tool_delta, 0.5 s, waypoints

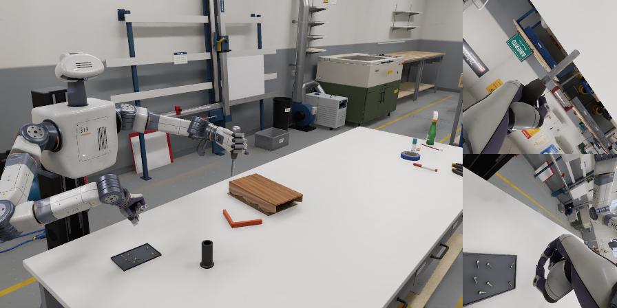R -304 691 1232, 42 90 8, -13 -3 99, 0, tips 18 41 105, 19 54 107, 7 44 65, -10 42 58, -22 41 53. L 86 472 1446, 97 13 18, -16 -13 98, 0, tips 35 -64 103, 20 -38 67, 5 -36 68, -9 -30 65, -21 -29 65. Base. Camera 815, 1 33 94, 100 -3 0

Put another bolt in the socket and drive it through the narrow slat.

R458494469495460490500t500502499i500498499m500501500r500500500l501500499 L472437404534499501500t500498499i501493491m499492492r498489489l498489482 B500500500
